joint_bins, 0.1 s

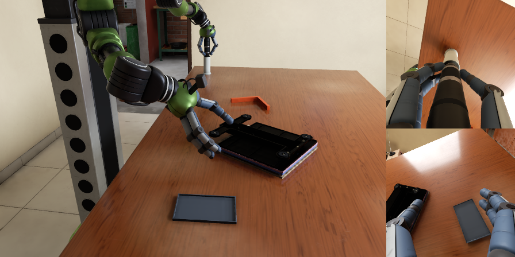R joints 55 -9 95 66 -95 30, 441 -418 192, 75 -3 -66, -17 -97 -15, 109, tips 0 -64 145, 12 63 146, -12 63 147. L joints 81 25 56 39 -68 103, 226 752 124, -1 -2 -100, 97 26 -2, 25, tips 0 24 145, 12 -19 147, -12 -17 146. Torso joints 783. Base. Camera 513 -1068 511, -18 89 -42, 98 20 -2

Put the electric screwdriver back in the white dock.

128 128 128 128 128 128 221 128 128 128 128 128 128 128 128 128 128 128 128 128 128 128 55 128 131 128 128 124 128 128 123 128 128 128 128 128
